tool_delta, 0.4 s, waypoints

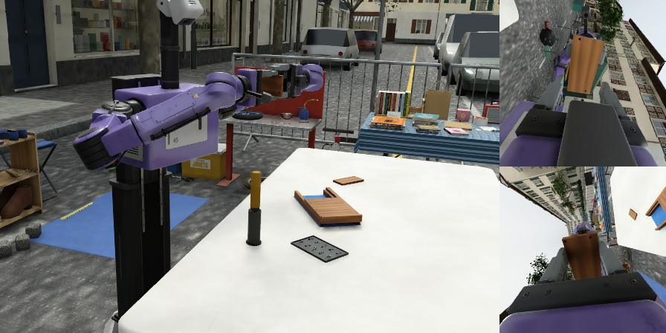R 65 156 1367, 64 1 77, -1 100 -1, 58. L 73 154 1447, -64 0 -77, 0 -100 0, 70. Base. Camera 1392, 1 28 96, 100 -3 0

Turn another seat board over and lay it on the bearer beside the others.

R499500517500497500490 L497501485500504500500
